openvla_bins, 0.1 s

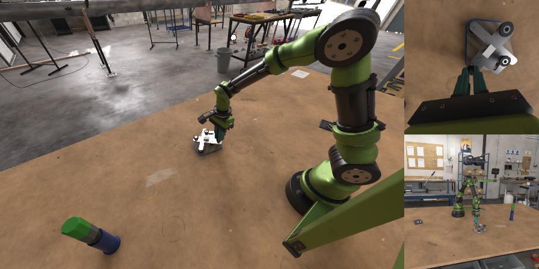R 76 10 674, 0 71 70, -63 -55 55, 14. Camera 550, 0 -71 -70

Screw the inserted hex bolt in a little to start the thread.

128 128 128 128 151 150 25
